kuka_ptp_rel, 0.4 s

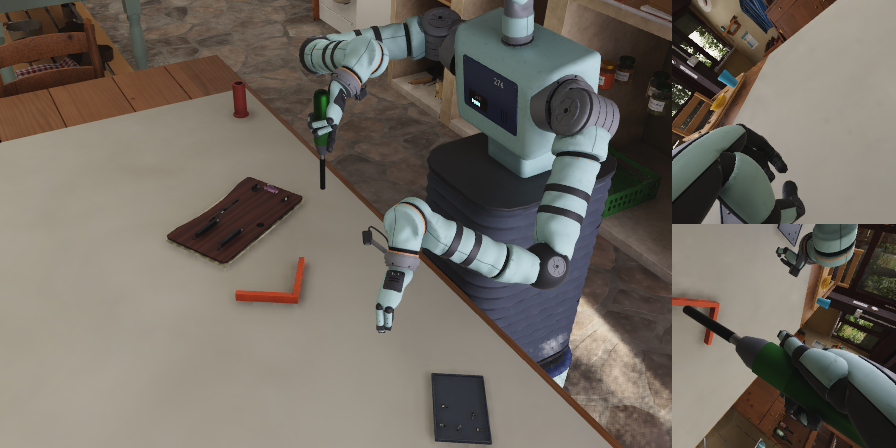R joints 83 41 -48 117 67 -104 17, 559 -47 319, 79 -37 -49, 32 93 -18, 0, tips 57 79 66, 17 29 71, 4 21 56. L joints 39 32 -16 101 49 -129 112, 564 301 74, 2 2 -100, -70 -71 -3, 4, tips 14 -27 90, 15 -52 91, 5 -36 62. Torso joints 206. Base. Camera 1097 1081 1003, -39 -71 -59, -88 48 0

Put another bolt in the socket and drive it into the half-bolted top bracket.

R: PTP_REL {A1 -0.20, A2 0.30, A3 0.16, A4 0.21, A5 0.00, A6 0.19, A7 -0.11}
L: PTP_REL {A1 0.11, A2 -0.20, A3 -0.06, A4 0.04, A5 -0.02, A6 -0.35, A7 0.17}
L: GRIP(4.1)
SET_base({forward 0.0, left 112.9, turn_left 0.09})
